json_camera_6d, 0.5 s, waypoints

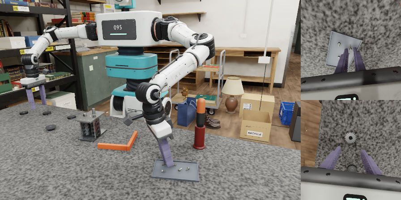R -637 29 1208, 3 95 32, -29 31 -90, 70. L 61 209 727, 26 89 38, -30 -30 91, 17. Base. Camera 451, -3 -95 -32
{"right": {"position": [-0.637, 0.029, 1.208], "rotation": [0.956, 0.066, -0.286, -0.292, 0.314, -0.904], "gripper": 0.070}, "left": {"position": [0.061, 0.209, 0.727], "rotation": [-0.919, 0.348, -0.187, -0.298, -0.298, 0.907], "gripper": 0.017}, "base": [0.000, 0.000, 0.000]}

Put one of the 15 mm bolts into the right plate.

{"right": {"position": [-0.637, 0.029, 1.208], "rotation": [0.956, 0.066, -0.287, -0.292, 0.315, -0.903], "gripper": 0.070}, "left": {"position": [0.059, 0.200, 0.724], "rotation": [-0.919, 0.345, -0.193, -0.302, -0.298, 0.905], "gripper": 0.000}, "base": [0.000, 0.000, 0.000]}
